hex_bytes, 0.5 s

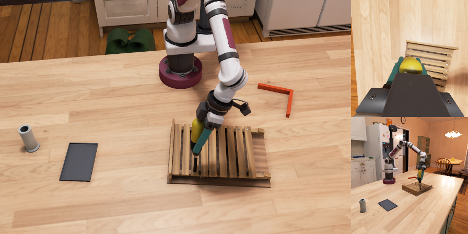R 60 840 670, -34 93 -12, -3 12 99, 34. Camera 995, 0 74 68, 100 0 0

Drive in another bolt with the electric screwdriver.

7FB946811A9B808904B32
